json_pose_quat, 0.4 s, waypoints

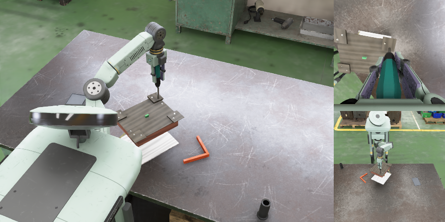R 809 41 326, -1 -1 -100, 93 -37 0, 27. Base. Camera -470 -560 1448, 67 29 -69, 39 -92 -1
{"arm": {"position": [0.809, 0.041, 0.326], "rotation": [0.001, 0.827, 0.562, -0.005], "gripper": 0.027}, "base": [0.000, 0.000, 0.000]}

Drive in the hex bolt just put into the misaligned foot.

{"arm": {"position": [0.810, 0.041, 0.329], "rotation": [0.000, 0.830, 0.558, -0.007], "gripper": 0.000}}
